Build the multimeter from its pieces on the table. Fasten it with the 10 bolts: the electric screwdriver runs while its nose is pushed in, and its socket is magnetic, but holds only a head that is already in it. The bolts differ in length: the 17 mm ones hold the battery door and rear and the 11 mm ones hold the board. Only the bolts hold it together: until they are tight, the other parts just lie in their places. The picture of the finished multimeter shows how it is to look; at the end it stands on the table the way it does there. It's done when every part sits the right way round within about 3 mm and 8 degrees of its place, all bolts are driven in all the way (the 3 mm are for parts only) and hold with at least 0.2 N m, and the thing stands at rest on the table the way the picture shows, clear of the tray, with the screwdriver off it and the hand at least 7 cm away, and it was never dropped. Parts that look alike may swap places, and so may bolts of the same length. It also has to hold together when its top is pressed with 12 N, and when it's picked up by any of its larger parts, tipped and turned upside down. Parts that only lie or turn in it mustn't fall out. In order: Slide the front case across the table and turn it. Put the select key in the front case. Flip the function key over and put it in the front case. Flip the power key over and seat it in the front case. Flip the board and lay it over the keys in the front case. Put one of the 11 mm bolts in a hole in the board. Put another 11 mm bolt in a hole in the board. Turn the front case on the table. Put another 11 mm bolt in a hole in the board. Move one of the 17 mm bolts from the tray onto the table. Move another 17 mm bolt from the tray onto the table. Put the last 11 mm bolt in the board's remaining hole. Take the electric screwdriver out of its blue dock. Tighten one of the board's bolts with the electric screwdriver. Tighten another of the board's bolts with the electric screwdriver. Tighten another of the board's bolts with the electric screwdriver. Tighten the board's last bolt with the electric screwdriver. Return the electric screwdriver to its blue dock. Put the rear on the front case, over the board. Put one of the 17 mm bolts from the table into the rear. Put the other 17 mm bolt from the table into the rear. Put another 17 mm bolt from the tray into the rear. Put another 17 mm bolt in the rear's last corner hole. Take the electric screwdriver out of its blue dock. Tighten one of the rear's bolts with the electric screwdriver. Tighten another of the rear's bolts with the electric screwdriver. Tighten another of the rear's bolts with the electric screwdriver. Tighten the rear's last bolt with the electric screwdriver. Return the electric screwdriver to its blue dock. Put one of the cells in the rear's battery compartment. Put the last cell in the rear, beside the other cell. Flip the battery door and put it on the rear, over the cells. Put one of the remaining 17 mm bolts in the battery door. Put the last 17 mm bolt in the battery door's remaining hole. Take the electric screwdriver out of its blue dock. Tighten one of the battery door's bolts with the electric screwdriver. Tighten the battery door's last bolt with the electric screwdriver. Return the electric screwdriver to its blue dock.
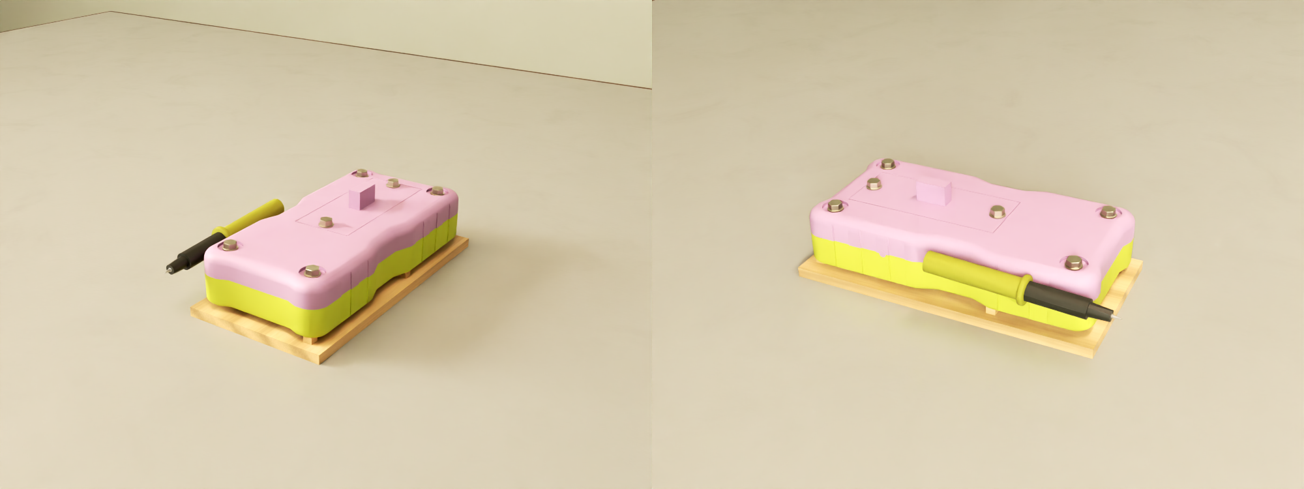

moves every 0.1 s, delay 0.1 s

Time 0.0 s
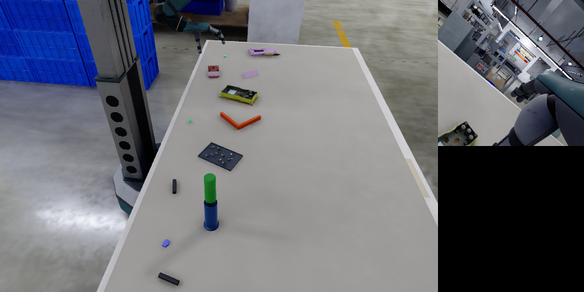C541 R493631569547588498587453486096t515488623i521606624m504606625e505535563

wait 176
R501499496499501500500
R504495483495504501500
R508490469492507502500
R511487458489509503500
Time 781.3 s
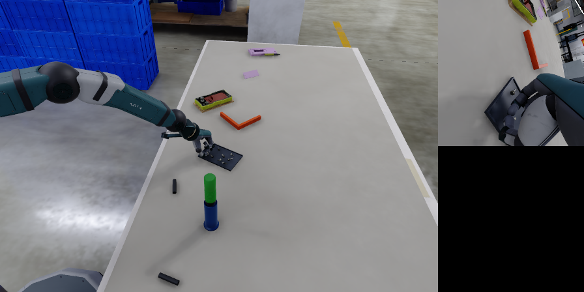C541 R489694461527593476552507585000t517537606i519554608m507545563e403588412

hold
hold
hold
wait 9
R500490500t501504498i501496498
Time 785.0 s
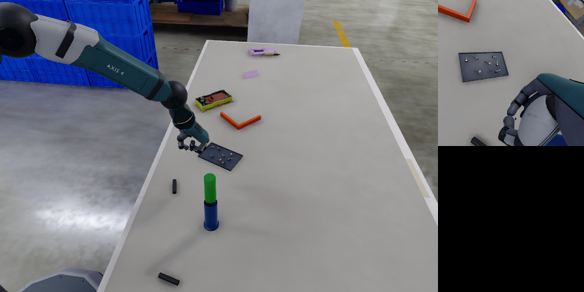C541 R474661429460591506592540507000t518536606i519554608m507544567e401551395

R492501481500517507500
R492501481500517507500
R492500481500518507500
R492500481500518507500
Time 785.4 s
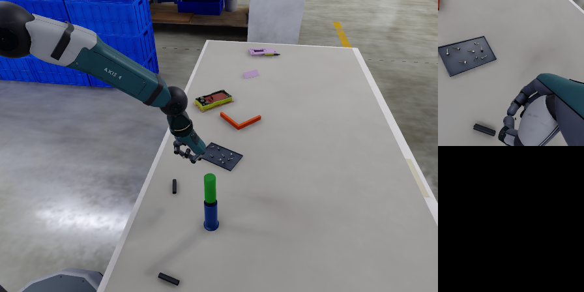C541 R471662422454587518586549484000t518536606i519554608m507544567e402549391

R492500481499518507500
R492501481499518507500
R492501481499517507500
R492501481499517507500
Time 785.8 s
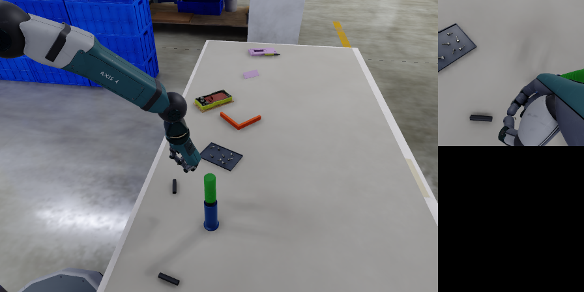C541 R467662414452582530573557462000t518536606i519554608m507544567e402548388

R492500482498518507500
R491500482498518506500
R491500482498518506500
R491500482498518506500
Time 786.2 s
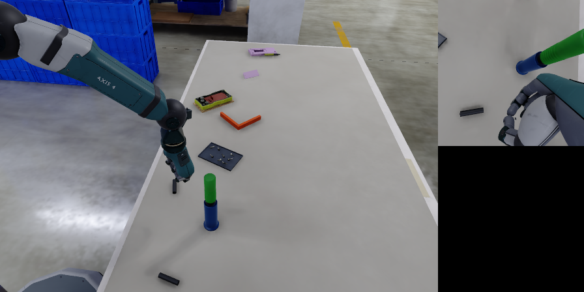C541 R464662407454579541556562444000t518536606i519554608m507544567e402547384

R492500482497518507500t501502499
R491500482497517507500
R491500483497517506500
R491500483497518506500
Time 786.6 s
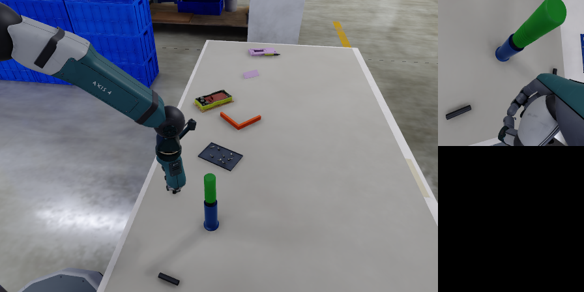C541 R460662400458576550533564430000t518536606i519554608m507544567e402546380

R491500483496518506500
R491500483496517507500
R491500483496517507500
R491500483495517506500
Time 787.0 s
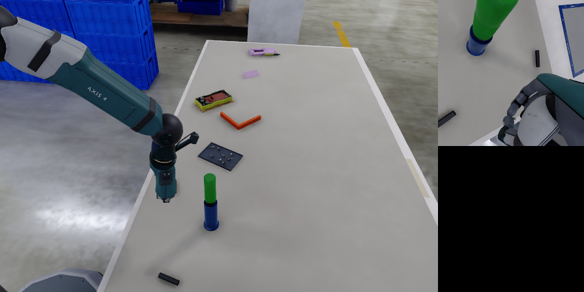C541 R457662392466576556509562422000t518536606i519554608m507544567e402545377

R491500483495518506500
R491499484495517506500
R491499484495517507500
R491500484494517507500
